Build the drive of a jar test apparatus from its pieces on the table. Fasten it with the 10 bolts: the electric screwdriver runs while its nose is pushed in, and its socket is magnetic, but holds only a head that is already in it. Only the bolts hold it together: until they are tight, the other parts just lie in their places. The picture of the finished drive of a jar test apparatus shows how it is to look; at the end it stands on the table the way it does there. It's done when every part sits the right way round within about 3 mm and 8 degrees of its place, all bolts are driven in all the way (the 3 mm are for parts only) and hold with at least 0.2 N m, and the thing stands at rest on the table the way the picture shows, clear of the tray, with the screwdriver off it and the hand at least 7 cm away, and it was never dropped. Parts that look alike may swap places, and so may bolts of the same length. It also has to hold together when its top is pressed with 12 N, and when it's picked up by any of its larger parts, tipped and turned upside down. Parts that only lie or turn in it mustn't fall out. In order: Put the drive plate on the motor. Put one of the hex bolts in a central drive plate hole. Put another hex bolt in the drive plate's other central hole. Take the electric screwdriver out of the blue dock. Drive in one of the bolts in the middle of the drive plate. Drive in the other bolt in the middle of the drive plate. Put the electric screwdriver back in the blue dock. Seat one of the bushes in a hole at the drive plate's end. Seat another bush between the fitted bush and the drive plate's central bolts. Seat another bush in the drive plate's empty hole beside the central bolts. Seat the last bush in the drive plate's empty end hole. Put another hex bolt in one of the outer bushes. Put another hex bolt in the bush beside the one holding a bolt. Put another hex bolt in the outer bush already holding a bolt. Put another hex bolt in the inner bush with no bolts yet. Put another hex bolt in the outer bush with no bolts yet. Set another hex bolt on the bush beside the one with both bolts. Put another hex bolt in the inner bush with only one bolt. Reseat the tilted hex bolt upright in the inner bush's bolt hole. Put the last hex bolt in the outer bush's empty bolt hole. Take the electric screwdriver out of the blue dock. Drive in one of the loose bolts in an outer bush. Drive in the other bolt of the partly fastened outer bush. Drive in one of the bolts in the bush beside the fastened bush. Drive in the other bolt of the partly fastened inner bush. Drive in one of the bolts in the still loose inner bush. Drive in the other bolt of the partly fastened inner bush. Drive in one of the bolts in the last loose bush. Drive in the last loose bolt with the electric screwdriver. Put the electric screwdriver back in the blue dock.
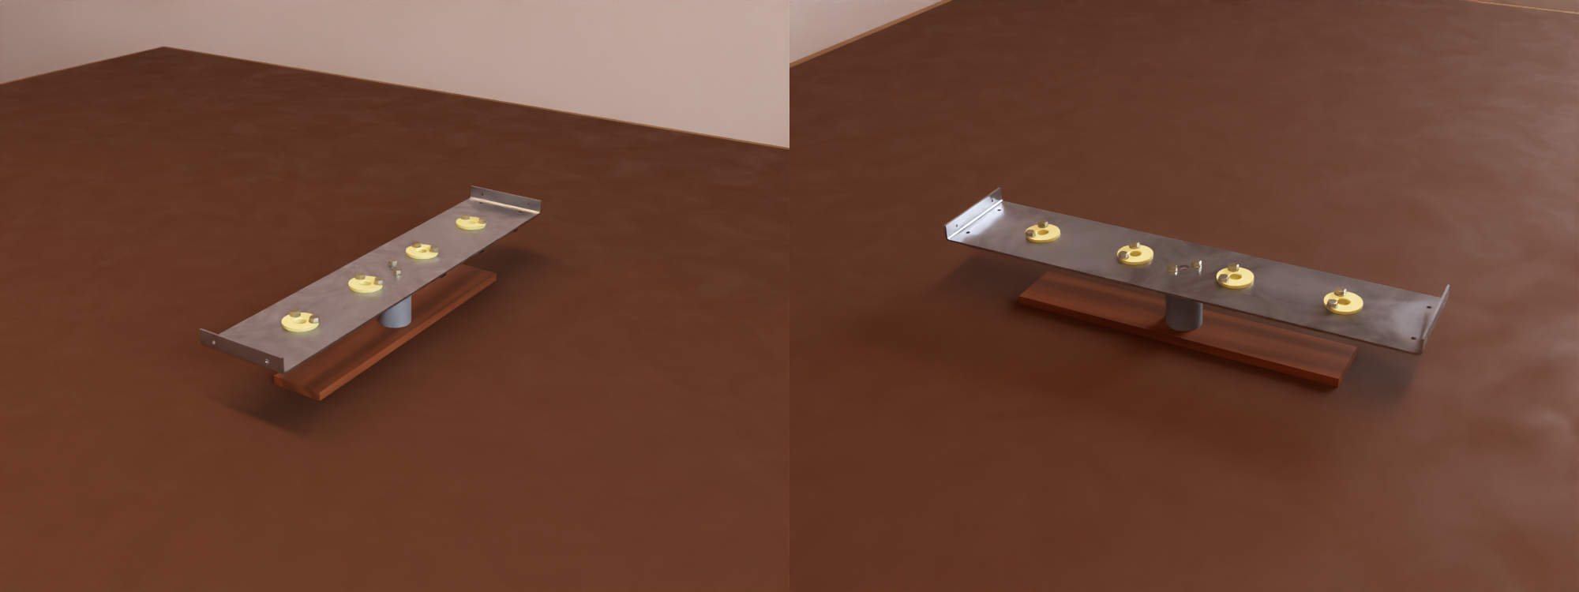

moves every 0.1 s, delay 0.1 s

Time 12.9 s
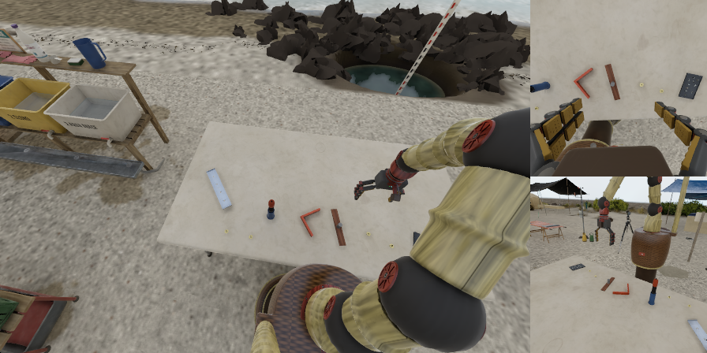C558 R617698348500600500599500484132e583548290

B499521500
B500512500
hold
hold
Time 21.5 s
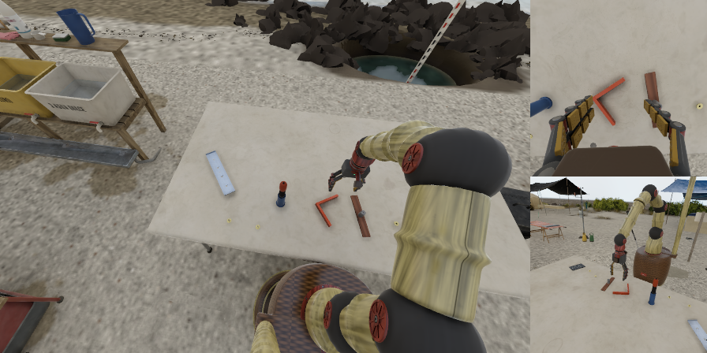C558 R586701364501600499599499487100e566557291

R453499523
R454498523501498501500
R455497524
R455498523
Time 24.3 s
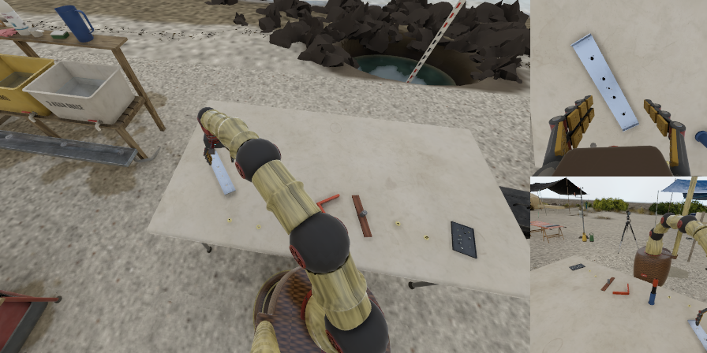C558 R443709403501600499600499504100e498597322

R501510498
hold
hold
hold
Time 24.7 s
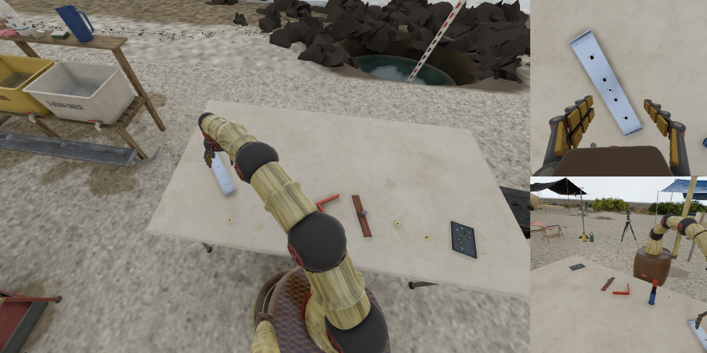C558 R442713403500600499600500504100e497601323

hold
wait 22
R500499499500498500482
R497503499500494500500
R495508500501490500500
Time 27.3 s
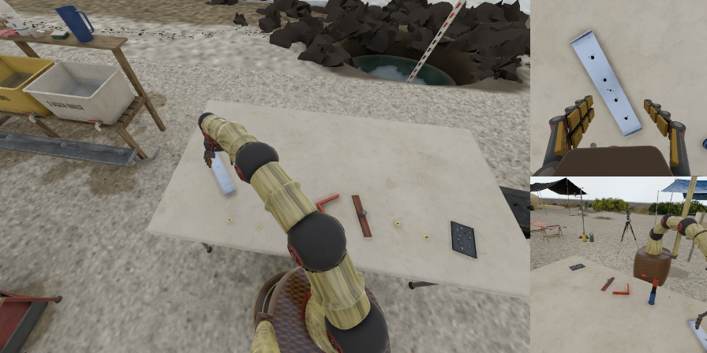C558 R442714403500600499600500506100e497601323

R493513501501486500500
R493516501500483500500
R493517501500482501500
R493517502501483501500
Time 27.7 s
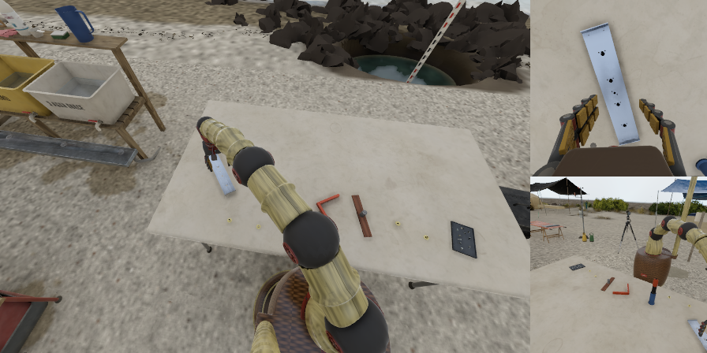C558 R439720404500600499596500527081e494607324

R494516501501485500500
R495515500501489500500
R498513500
R500510499500498501500
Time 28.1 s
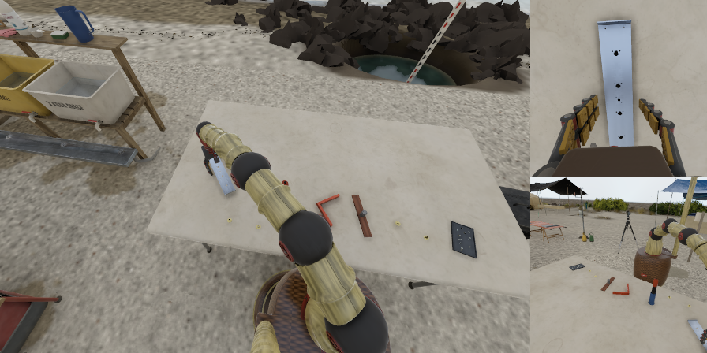C558 R436728404500600500589500545082e492615325

R501504499
R502500498
hold
hold
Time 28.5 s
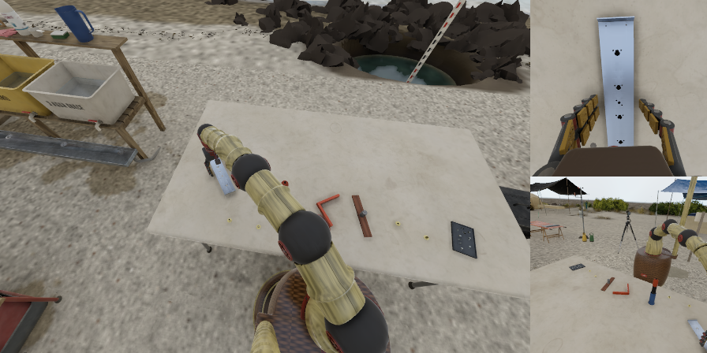C558 R436730404500600499589501546082e492617326

hold
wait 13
R501499499
R501502498
R502505498500501499500
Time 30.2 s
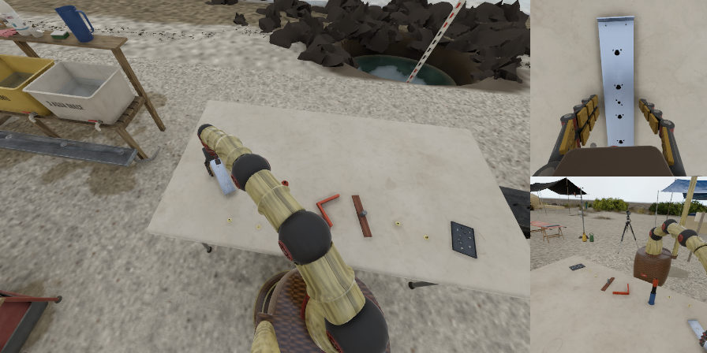C558 R436731405500600500589501546082e492617326

R502505498
R501503498
hold
hold
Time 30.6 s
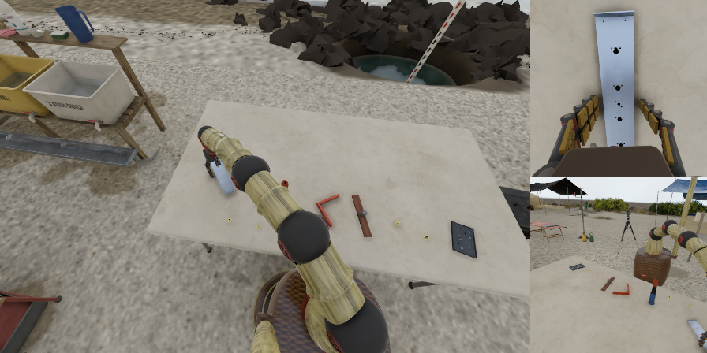C558 R436733404501600499589500545082e492620326

R501497499501500500473
hold
hold
hold
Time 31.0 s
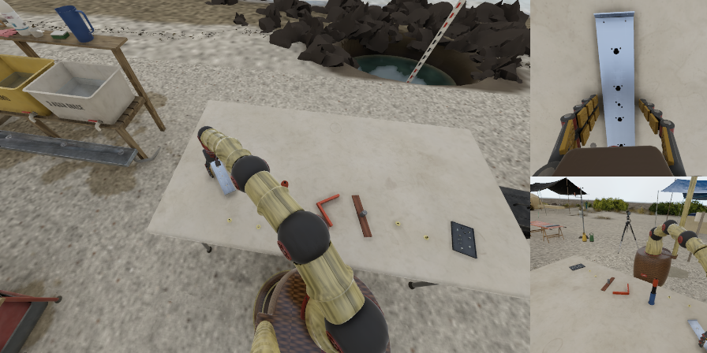C558 R436733405501600500589499545082e492619326

hold
hold
hold
hold
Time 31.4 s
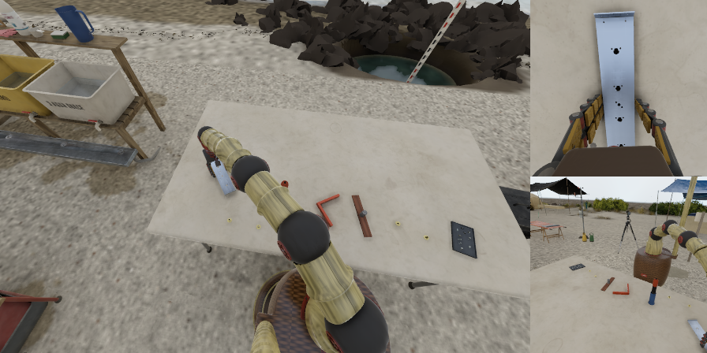C558 R436733405501600500589499545062e492619326

hold
hold
hold
hold
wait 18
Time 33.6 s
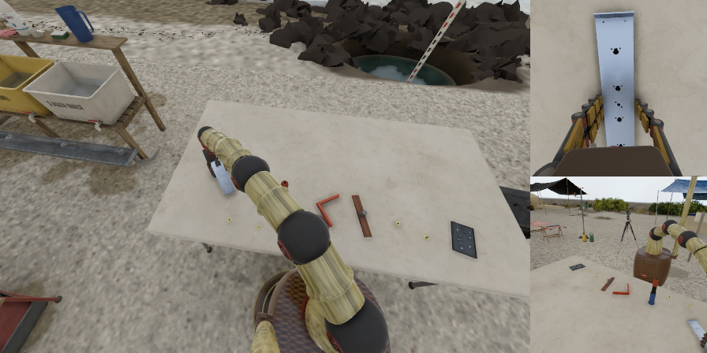C558 R436733405501600500589499545061e492619326

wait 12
R501495498
R501486498
R502476498
R503467499
R503466498
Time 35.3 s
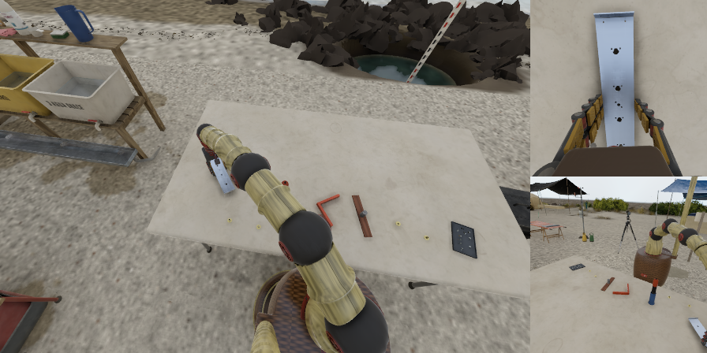C558 R437728404501600500589499545061e492615325

R502467499
R503468498499500500500
R504466497
R505464497
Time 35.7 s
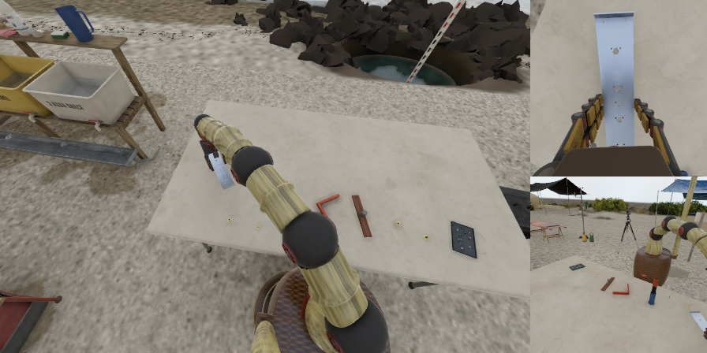C558 R437715404500600500589500545061e494607324

R506463496
R507462496
R508461496500501500500
R511460495
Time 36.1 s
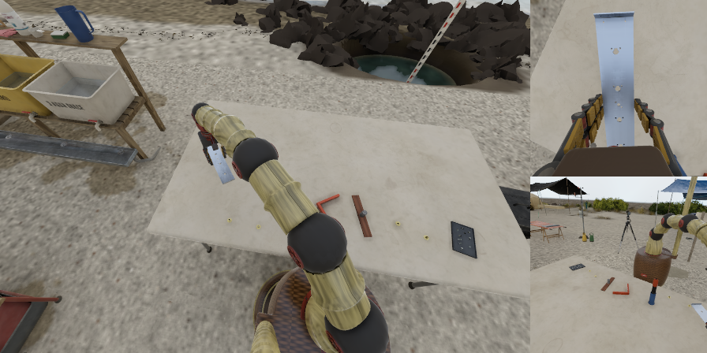C558 R440700403500600500589500545061e496596321

R515458494500501500500
R520457492500502500500
R528461490
R536468487499502500500
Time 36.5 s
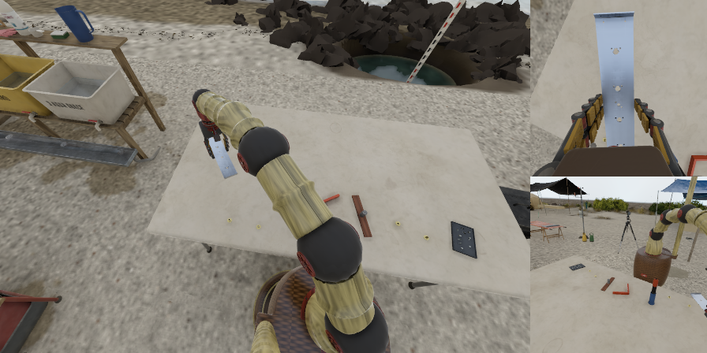C558 R446684401500600500590500543061e502583317

R543479484499503499500
R548486482500504499500
R551492480500504499500
R553493480499504500500
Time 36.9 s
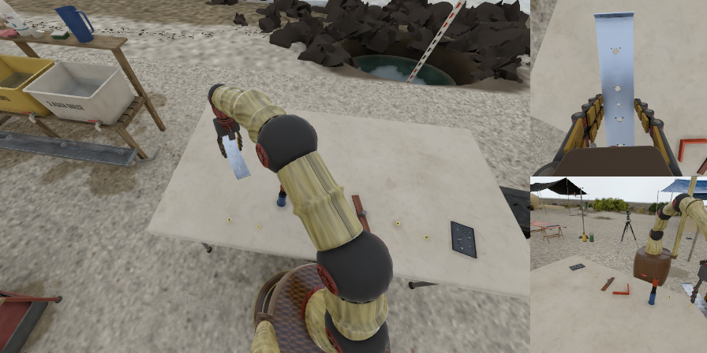C558 R465677395500600501592500539061e512569310

R552494481499504500500
R552495481499504499500e524488487
R552495480499504499500
R552496480499504499500
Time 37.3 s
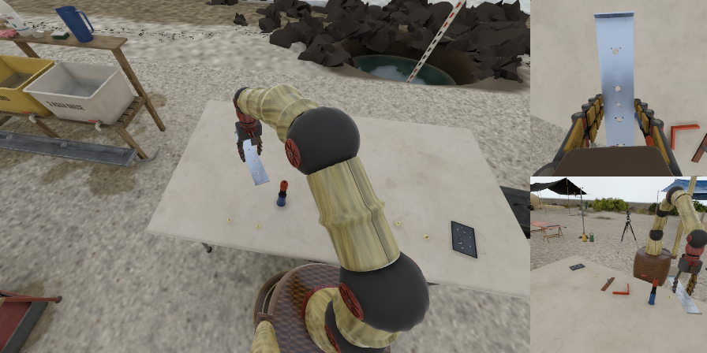C558 R486674387500600500594500534061e524558302

R551494481500503499500
R551495480500503499500
R553496479500504499500
R554496480499504499500
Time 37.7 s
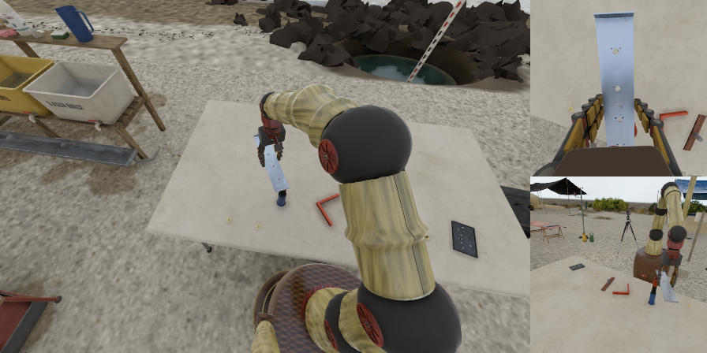C558 R508673380500600500596500529061e534551294

R554496481499504500500
R554496482499504500500
R553496482500504499500
R552496481500504499500
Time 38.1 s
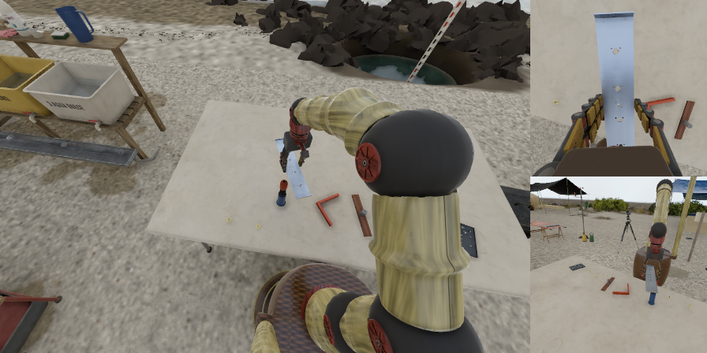C558 R531673373499600500597501523061e544546286

R551496479500504499500
R552496479499504499500
R553497481499504499500
R553497482500504499500
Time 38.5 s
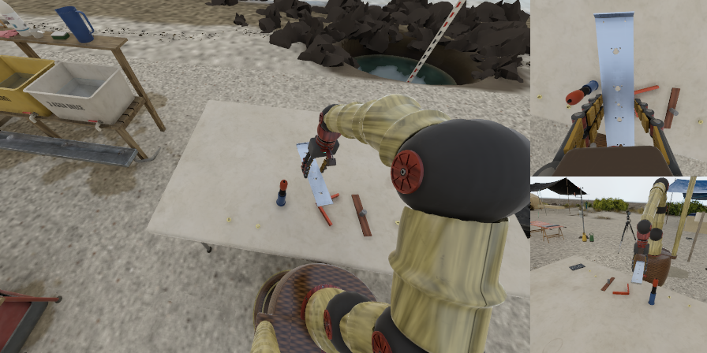C558 R552672365499600500598501517061e551543279

R552497482500504499500
R552496482500503499500
R553496482499503499500
R553499483499504499500
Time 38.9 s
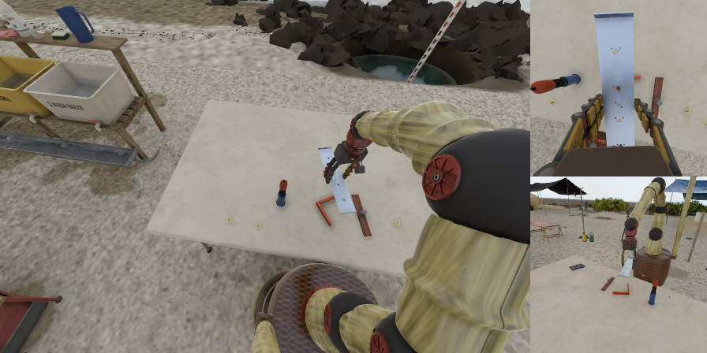C558 R574672358499600500599501512061e557542274

R551504483500504499500
R546512484500503498500
R537523486500503498500
R528532489e515516515
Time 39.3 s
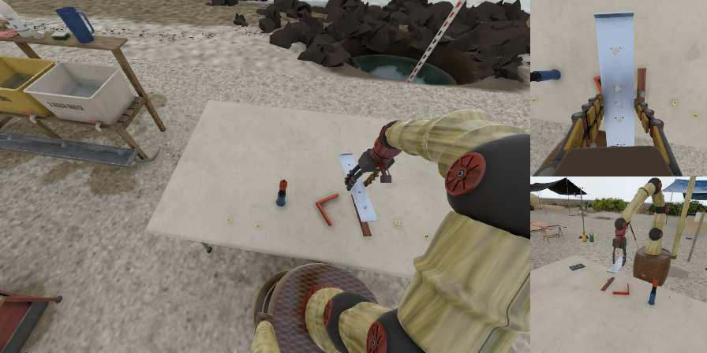C558 R594676352500600500600500507061e563542274

R520536492500501499500
R514537493500501499500
R509535496
R506536496
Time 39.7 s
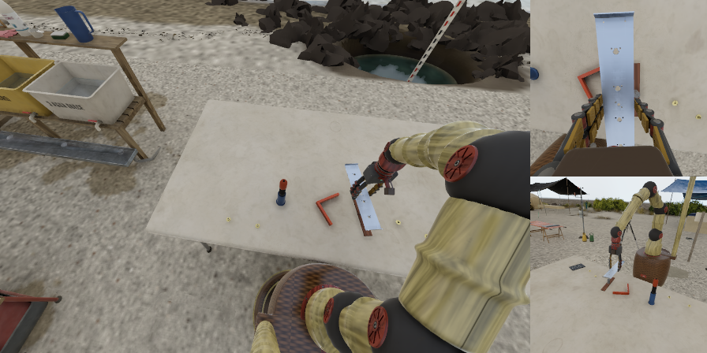C558 R602691348500600500600500505061e569547279

R504535498
R503534498500501500500
R502532499
R502529500
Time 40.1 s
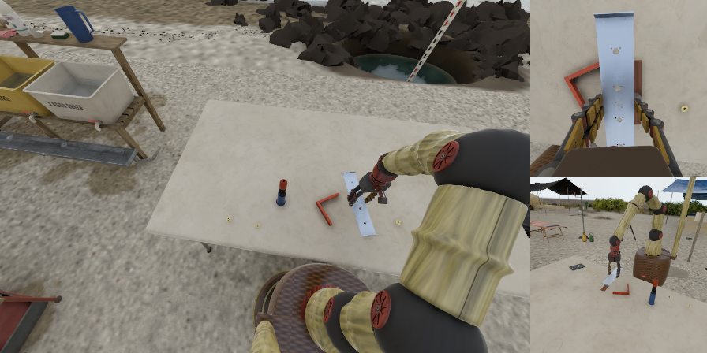C558 R605706348500600499600500504061e574554288

R501521501
R499513500
R499504499
hold
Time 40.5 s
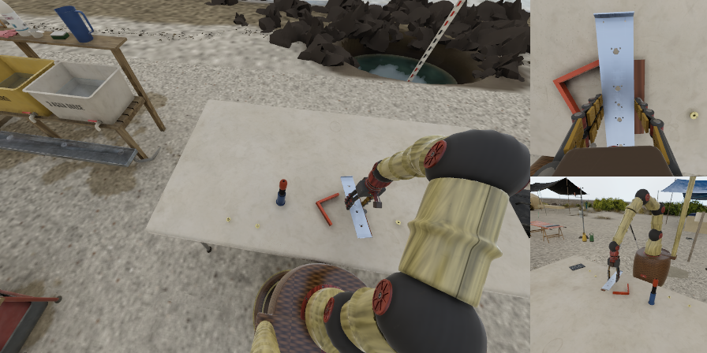C558 R605715348500600499600500504061e577560293

hold
hold
hold
hold
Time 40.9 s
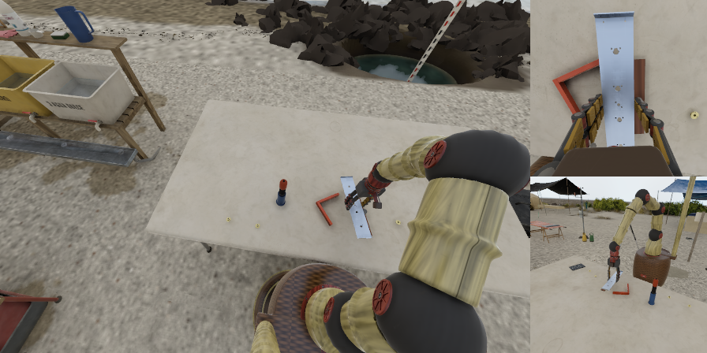C558 R605715348501600500600499504061e577560293

hold
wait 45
R505498498
R513499495
R521500492
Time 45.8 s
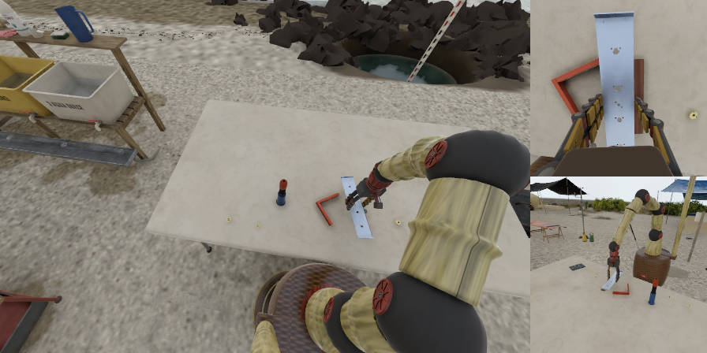C558 R607715348501600500600499504061e578560293

R527500490
R525503490
R518508492
R510511495
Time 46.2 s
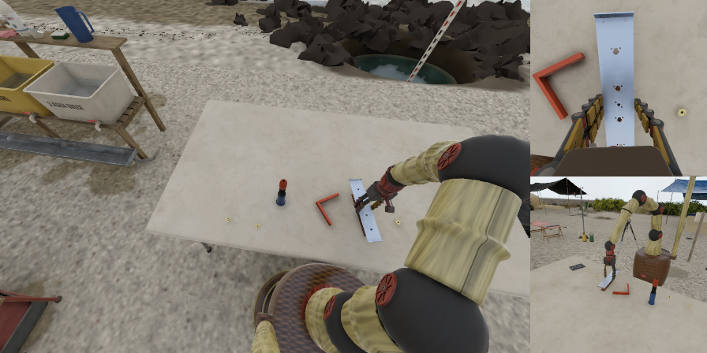C558 R617717345500600500600500504061e583562292

R504510497
R500506498
hold
hold
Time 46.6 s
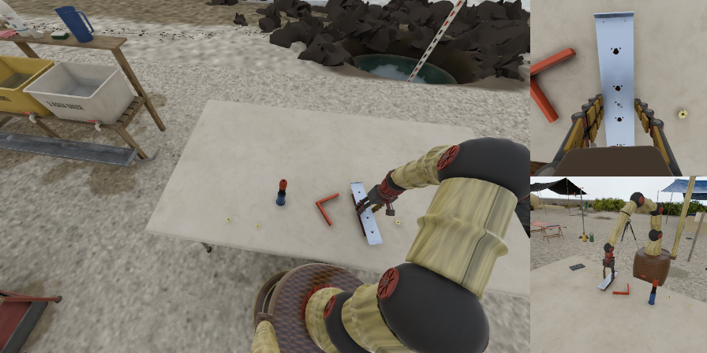C558 R619722343501600500600500504061e586565294

hold
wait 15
R499498499
R498499500
R498500500
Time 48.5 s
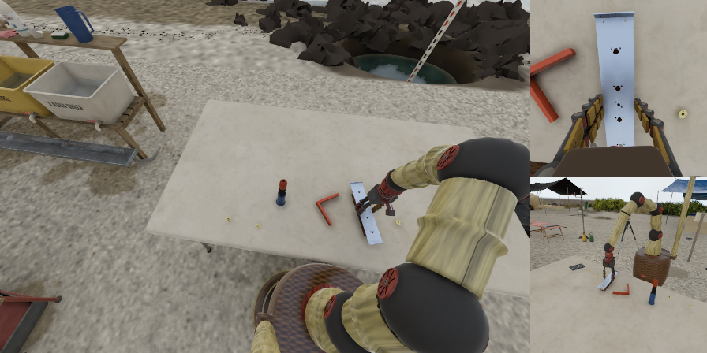C558 R619722344501600500600499504061e586565294

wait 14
R499499499500500500515
hold
hold
hold
hold
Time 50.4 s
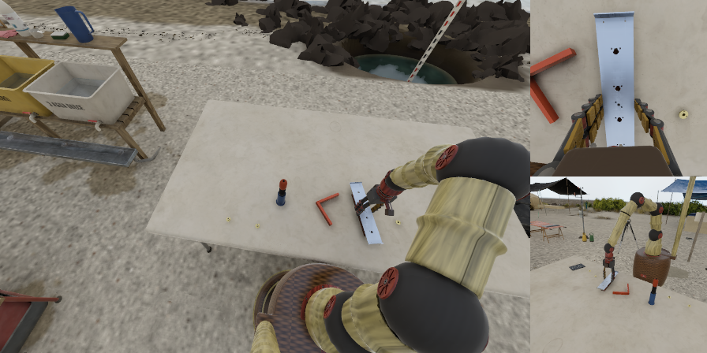C558 R618722344501600500600499504061e586565295

hold
R500498499
hold
hold
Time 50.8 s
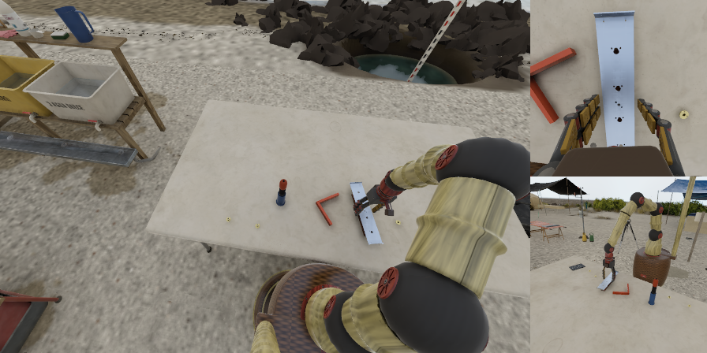C558 R618722344501600500600499504077e586566295

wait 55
R499496499
R499488500
R499479500
R499472499
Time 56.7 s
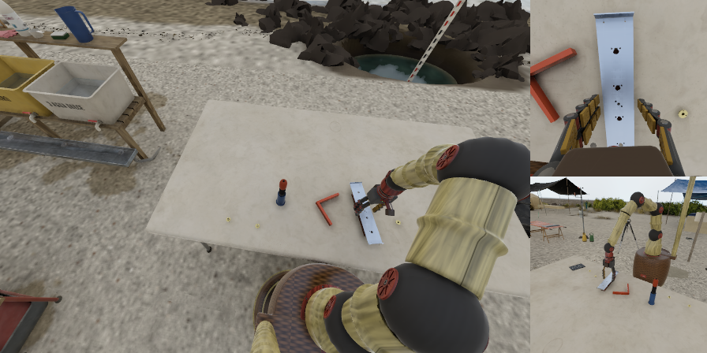C558 R618720344501600500600499504077e586564294

R499470497
R500474497
R500482498
R500490499
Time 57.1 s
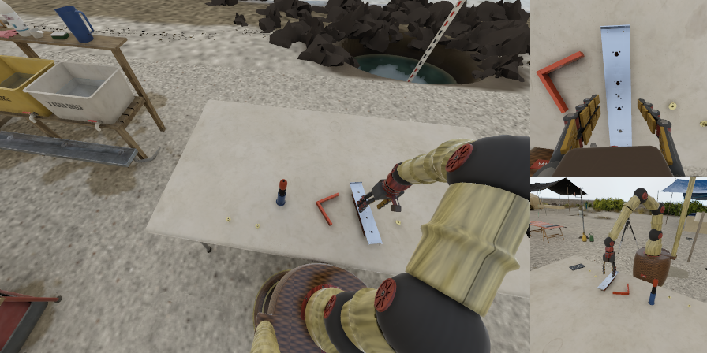C558 R618709343501600500600499504076e582558288

R499496500
hold
hold
hold
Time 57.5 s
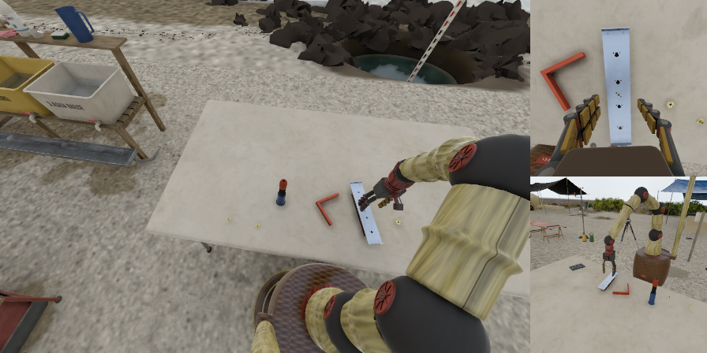C558 R618707343501600500600499504077e582557287

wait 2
B499494504
B498483510
B497471516
B497461522
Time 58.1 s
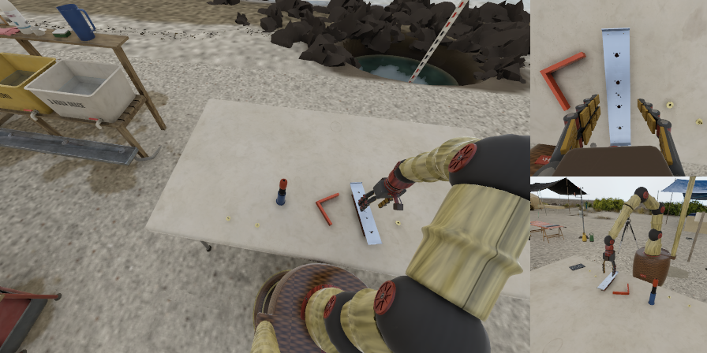C558 R619707343501600500600499504077e584556287

B496453527
B496447530
B495444532
B495443532
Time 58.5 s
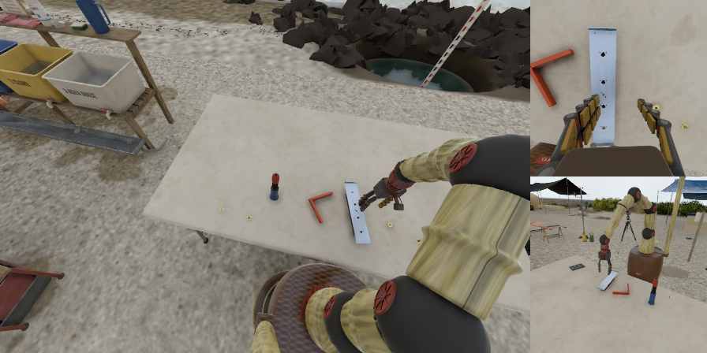C558 R619707343501600500600499504077e582557288

B495445530
B496451527
B497459523
B497469518
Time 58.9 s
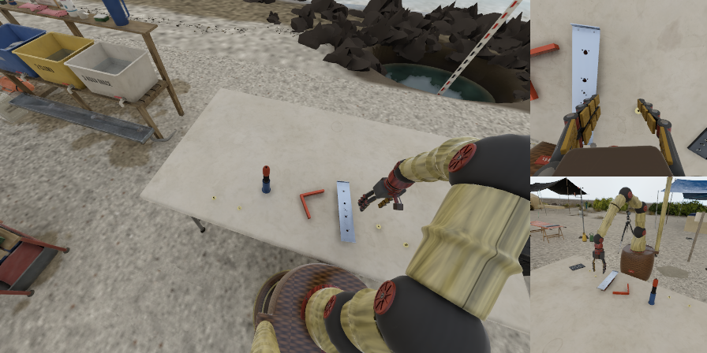C558 R618707344500600500600500504077e581557288

B498480512
hold
hold
hold
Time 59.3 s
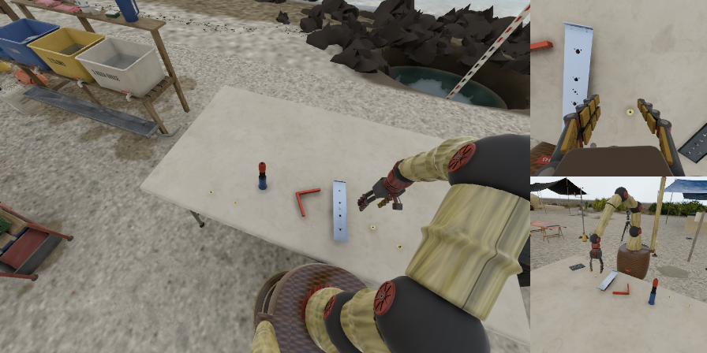C558 R617707344500600500600500504077e580557288

hold
hold
hold
hold
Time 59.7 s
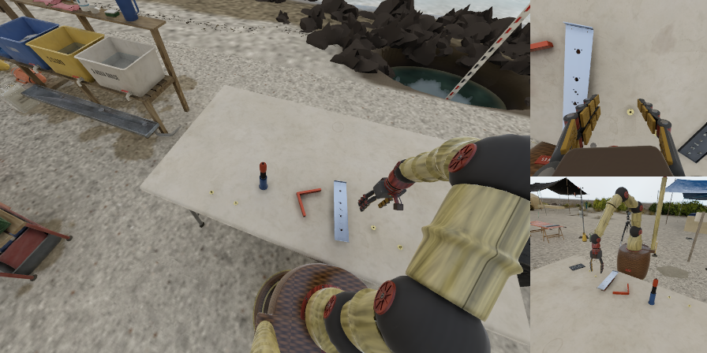C558 R618707343501600500600499504077e582557287

hold
hold
hold
hold
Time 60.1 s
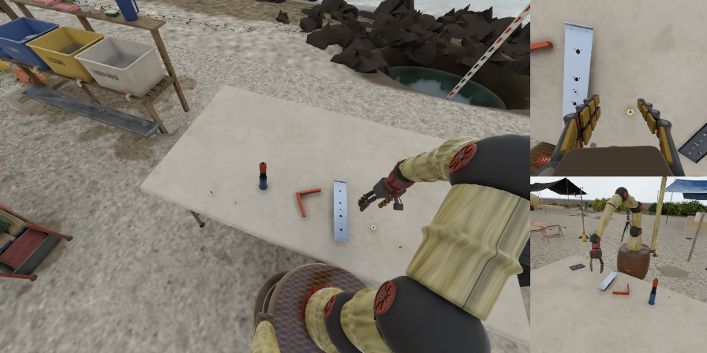C558 R618707343501600500600500504077e582557287

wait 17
R500493499
R501485498
R508481494500502500500
R519483488500504500500
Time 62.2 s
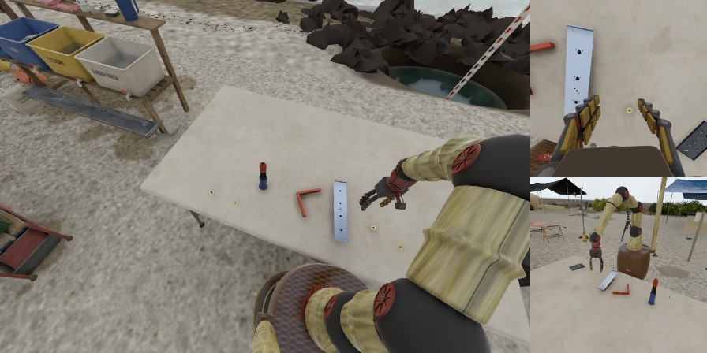C558 R619704343501600500600499504077e581555286

R529489483500505500500
R536494479500507500500
R540499476500508500500
R543502474500508500500
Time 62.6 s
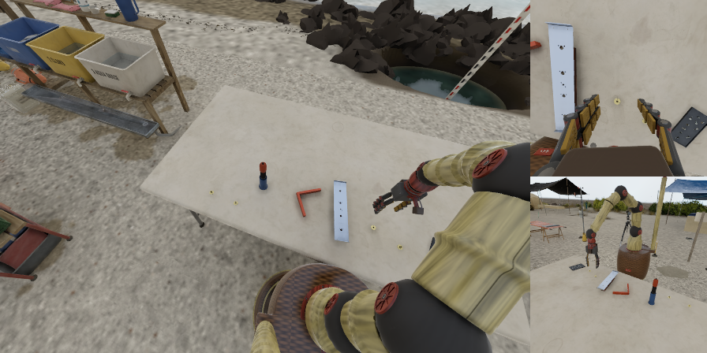C558 R632700336500600500600500495076e585554282

R543502473500508500500
R544501473499509499500
R544501473499509499500
R544501473500509499500
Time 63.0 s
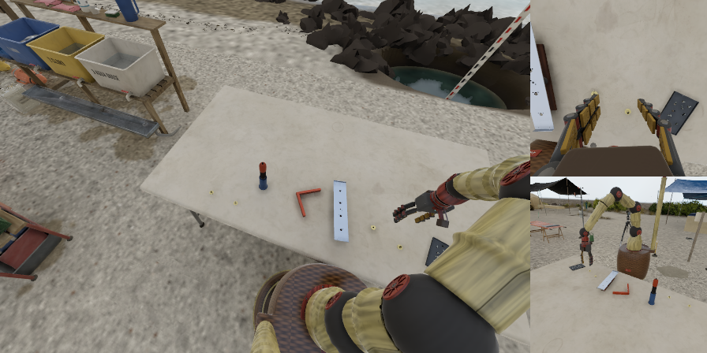C558 R651701325499600500598501482076e594556279

R544502473500509499500
R544503473499509499500
R543504474499509499500
R543505475500508499500
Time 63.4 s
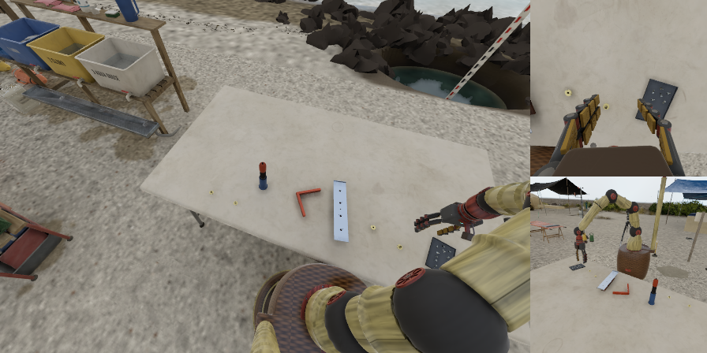C558 R670703315499600500595501470077e605560275

R542505475500508499500
R541505475500508498500
R535507477499507498500
R528511480499506499500
